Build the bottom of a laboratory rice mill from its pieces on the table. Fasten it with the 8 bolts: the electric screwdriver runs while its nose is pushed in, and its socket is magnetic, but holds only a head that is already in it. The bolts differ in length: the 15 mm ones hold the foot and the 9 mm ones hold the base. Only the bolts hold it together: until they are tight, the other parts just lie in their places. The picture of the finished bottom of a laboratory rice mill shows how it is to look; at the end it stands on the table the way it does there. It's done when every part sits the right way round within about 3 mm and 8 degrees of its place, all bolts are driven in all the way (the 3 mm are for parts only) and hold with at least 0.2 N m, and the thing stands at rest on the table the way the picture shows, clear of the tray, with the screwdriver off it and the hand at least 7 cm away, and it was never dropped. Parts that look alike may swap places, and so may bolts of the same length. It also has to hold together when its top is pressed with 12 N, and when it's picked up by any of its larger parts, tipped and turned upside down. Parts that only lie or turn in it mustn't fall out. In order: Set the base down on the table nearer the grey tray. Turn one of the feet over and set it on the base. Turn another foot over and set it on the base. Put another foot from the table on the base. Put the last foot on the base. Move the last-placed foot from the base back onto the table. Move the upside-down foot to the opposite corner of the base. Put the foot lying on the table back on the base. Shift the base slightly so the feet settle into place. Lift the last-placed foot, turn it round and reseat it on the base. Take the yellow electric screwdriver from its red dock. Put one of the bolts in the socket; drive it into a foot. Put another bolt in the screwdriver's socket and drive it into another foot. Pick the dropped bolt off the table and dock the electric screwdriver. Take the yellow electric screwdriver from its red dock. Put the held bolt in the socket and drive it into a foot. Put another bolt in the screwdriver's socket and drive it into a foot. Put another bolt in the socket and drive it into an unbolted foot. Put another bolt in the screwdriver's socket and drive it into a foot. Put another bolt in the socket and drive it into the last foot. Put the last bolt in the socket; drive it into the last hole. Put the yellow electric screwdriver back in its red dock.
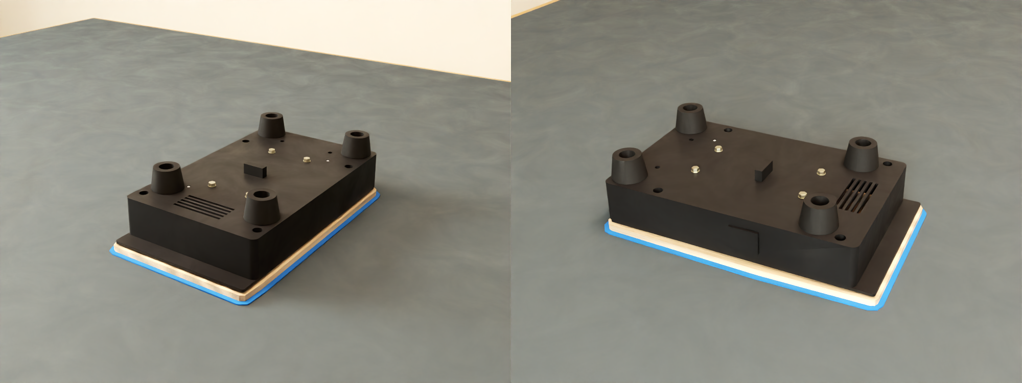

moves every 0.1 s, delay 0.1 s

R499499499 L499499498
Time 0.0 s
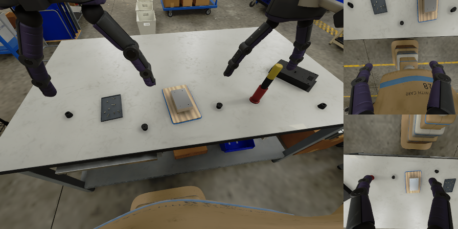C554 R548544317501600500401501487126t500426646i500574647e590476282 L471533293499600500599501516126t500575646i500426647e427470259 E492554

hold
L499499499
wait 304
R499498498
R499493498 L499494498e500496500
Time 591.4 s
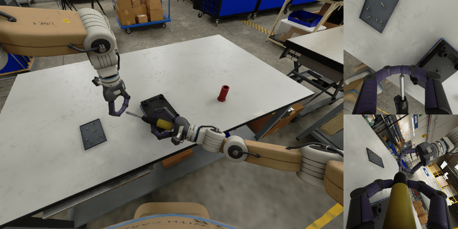C550 R480603332407501537518413545023t500478629i500518630e592584281 L449605344498600496536504593000t500505629i500496630e421517304 E500550

hold
hold
hold
hold
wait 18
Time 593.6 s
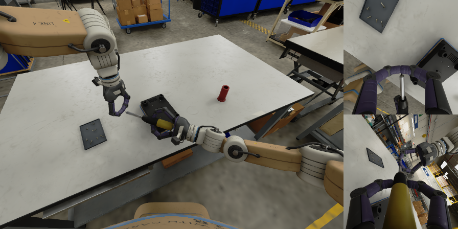C550 R480603332407501537518413545023t500478629i500518630e592584281 L449605344498600496536504593000t500505629i500496630e421517304 E500550

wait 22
Rt500519489
hold
hold
hold
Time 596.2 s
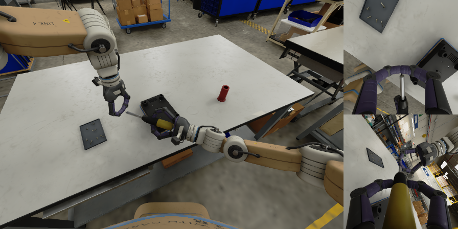C550 R480603332407501537518413545023t500478630i500518630e592584281 L449605344498600496536504593000t500505629i500496630e421517304 E500550

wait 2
L498498500t500492494i500513490
L494497501t500498498i500505496
R501498499 L489494503t500508501i500492500
R502498498 L483491505500501500500t500504501i500495501
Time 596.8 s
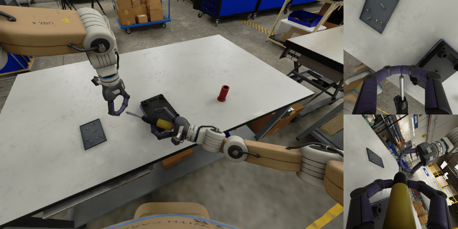C550 R480603332407501537518413545023t500478630i500518630e592584281 L448604345498600496536504593000t500505629i500496630e421517304 E500550

R507497499500499498500 L476491506500506500500t500510501i500490501
R513495500500497495500 L470494504501512500500t500504500i500496501
R520491502499495491500 L462500502501519500500t500506500i500493500
R527488504499493487500 L455507499501526500500i500496500
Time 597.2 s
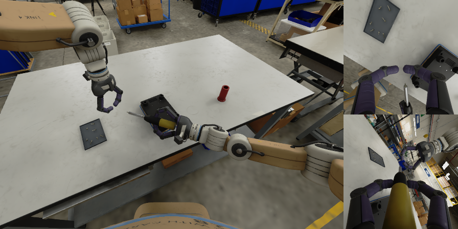C550 R483602332407504536514412546023t500478630i500518630e596582281 L438602348498600496545504589010t500514630i500488630e416515303 E500550

R531486507499491483500 L453512498501529499500
R534485509499489480500 L454514498501530499500e474512495
R535484511499488479500 L453514500501531499500e476518496
R532485510499488479500 L454513500500531499500
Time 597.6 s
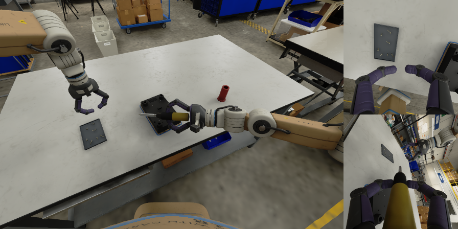C550 R496598335407527524487413547023t500478630i500518630e607565287 L419606348498600498577503564016t500517630i500484630e403516300 E500550

R531485510500488478500 L454512500501530500500e485516497
R530486509500489478500 L457511500501528500500
R529485509501489478500 L465509499501522500500e493516499
R526486507502488479500 L479505499501515500500
